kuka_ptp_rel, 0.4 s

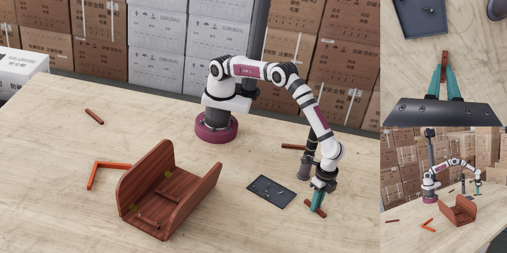R joints -52 62 65 -17 62 -16, 320 409 15, 0 0 -100, -79 62 0, 12. Camera 1606 226 1195, -79 -16 -59, -25 97 7

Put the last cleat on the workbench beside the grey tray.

PTP_REL {A1 0.02, A2 -0.03, A3 0.27, A4 0.22, A5 -0.48, A6 0.12}
GRIP(26.1)
